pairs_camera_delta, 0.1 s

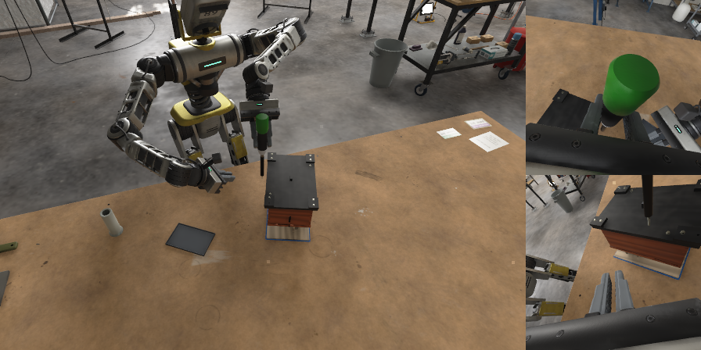R -109 6 1038, 58 4 81, 58 67 -45, 8. L -1 -91 908, 9 99 -12, -99 9 -9, 29. Base. Camera 960, 0 -71 -71

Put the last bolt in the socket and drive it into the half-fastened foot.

R: position x=-21 y=+8 z=-22 rotation rx=-8.0 ry=-7.4 rz=+12.4 grip=+1 | L: position x=+12 y=+27 z=-32 rotation rx=-0.5 ry=+4.2 rz=+4.2 grip=-29 | base forward=+0 left=+0 turn_left=+0.0
